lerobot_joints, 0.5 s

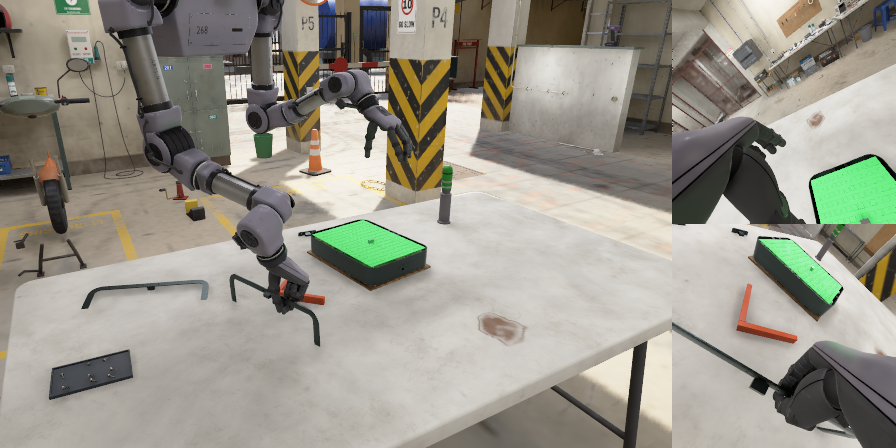R joints -1 -6 77 17 -71 -79, 356 -183 57, -7 -24 -97, 27 93 -25, 0, tips 15 47 122, 21 54 125, 5 50 123, -12 43 56, -28 40 51. L joints -14 7 131 11 -75 -4, 400 269 321, 8 -2 -100, -98 17 -9, 96, tips 15 13 122, 26 -106 124, 5 -106 125, -16 -106 122, -40 -102 103. Torso joints 676. Base. Camera 954 -956 641, -47 80 -37, 87 50 -1
{"right_j1.pos": -0.6, "right_j2.pos": -5.5, "right_j3.pos": 77.3, "right_j4.pos": 16.9, "right_j5.pos": -71.3, "right_j6.pos": -78.9, "right_grip.pos": 0, "right_thumb_x.pos": 15.3, "right_thumb_y.pos": 46.8, "right_thumb_z.pos": 121.5, "right_index_x.pos": 21.0, "right_index_y.pos": 53.9, "right_index_z.pos": 125.2, "right_middle_x.pos": 5.0, "right_middle_y.pos": 50.1, "right_middle_z.pos": 122.6, "right_ring_x.pos": -11.8, "right_ring_y.pos": 43.3, "right_ring_z.pos": 55.8, "right_little_x.pos": -27.7, "right_little_y.pos": 39.9, "right_little_z.pos": 50.9, "left_j1.pos": -13.9, "left_j2.pos": 7.0, "left_j3.pos": 130.6, "left_j4.pos": 11.2, "left_j5.pos": -74.6, "left_j6.pos": -4.5, "left_grip.pos": 100, "left_thumb_x.pos": 15.3, "left_thumb_y.pos": 12.6, "left_thumb_z.pos": 122.5, "left_index_x.pos": 25.9, "left_index_y.pos": -105.5, "left_index_z.pos": 124.3, "left_middle_x.pos": 5.0, "left_middle_y.pos": -106.1, "left_middle_z.pos": 125.3, "left_ring_x.pos": -16.1, "left_ring_y.pos": -105.8, "left_ring_z.pos": 121.9, "left_little_x.pos": -39.8, "left_little_y.pos": -102.2, "left_little_z.pos": 103.1, "t1.pos": 676.0, "forward.pos": 0.0, "left.pos": 0.0, "turn_left.pos": 0.0}

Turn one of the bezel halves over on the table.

{"right_j1.pos": 0.8, "right_j2.pos": -8.2, "right_j3.pos": 75.0, "right_j4.pos": 13.8, "right_j5.pos": -70.5, "right_j6.pos": -78.1, "right_grip.pos": 0, "right_thumb_x.pos": 17.7, "right_thumb_y.pos": 60.5, "right_thumb_z.pos": 115.5, "right_index_x.pos": 20.1, "right_index_y.pos": 42.7, "right_index_z.pos": 120.6, "right_middle_x.pos": 5.0, "right_middle_y.pos": 45.7, "right_middle_z.pos": 120.5, "right_ring_x.pos": -11.7, "right_ring_y.pos": 43.3, "right_ring_z.pos": 55.9, "right_little_x.pos": -27.3, "right_little_y.pos": 39.4, "right_little_z.pos": 51.2, "left_j1.pos": -13.9, "left_j2.pos": 7.0, "left_j3.pos": 130.6, "left_j4.pos": 11.3, "left_j5.pos": -74.6, "left_j6.pos": -4.5, "left_grip.pos": 100, "left_thumb_x.pos": 15.2, "left_thumb_y.pos": 12.6, "left_thumb_z.pos": 122.5, "left_index_x.pos": 26.3, "left_index_y.pos": -105.7, "left_index_z.pos": 124.3, "left_middle_x.pos": 5.0, "left_middle_y.pos": -106.3, "left_middle_z.pos": 125.3, "left_ring_x.pos": -16.2, "left_ring_y.pos": -106.0, "left_ring_z.pos": 121.8, "left_little_x.pos": -39.3, "left_little_y.pos": -101.9, "left_little_z.pos": 104.0, "t1.pos": 676.0, "forward.pos": 0.0, "left.pos": 0.2, "turn_left.pos": 0.0}
